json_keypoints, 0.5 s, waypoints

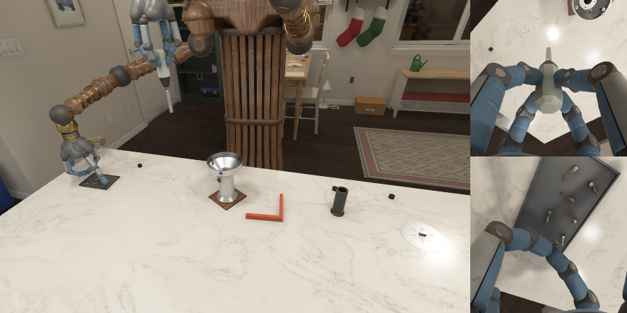R 620 -665 806, 0 0 -100, 93 -37 0, 0, tips 0 -7 162, 131 0 169, 0 9 162, -131 0 169. L 622 -200 1288, 0 0 -100, 0 100 0, 27, tips 0 23 178, 23 0 177, 0 -24 178, -24 0 178. Base. Camera 1384 189 1434, -83 -18 -53, -19 98 -5
{"right": {"points": [619.5, -664.7, 925.6, 610.5, -661.0, 805.5, 629.0, -668.5, 805.6], "thumb": [0.0, -7.5, 161.9], "index": [131.5, -0.1, 168.7], "middle": [-0.2, 8.9, 161.8], "ring": [-131.3, 0.3, 168.5]}, "left": {"points": [622.2, -200.4, 1407.9, 622.5, -176.5, 1288.0, 622.4, -223.6, 1287.9], "thumb": [0.0, 23.0, 177.5], "index": [23.3, 0.4, 177.5], "middle": [-0.1, -23.8, 177.7], "ring": [-23.5, 0.4, 177.7]}, "base": [0.0, 0.0, 0.000]}

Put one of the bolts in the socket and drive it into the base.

{"right": {"points": [608.3, -615.7, 1011.4, 605.3, -592.3, 893.3, 623.9, -599.6, 893.1], "thumb": [0.0, -6.9, 160.8], "index": [131.1, -0.1, 169.0], "middle": [-0.2, 6.7, 160.3], "ring": [-130.8, 0.3, 169.2]}, "left": {"points": [622.1, -200.1, 1409.1, 622.4, -183.6, 1289.2, 622.3, -216.0, 1289.1], "thumb": [-1.0, 0.0, 162.7], "index": [-3.8, 3.4, 161.4], "middle": [-3.5, 7.2, 157.6], "ring": [6.4, -0.5, 158.7]}, "base": [0.1, 0.1, 0.000]}
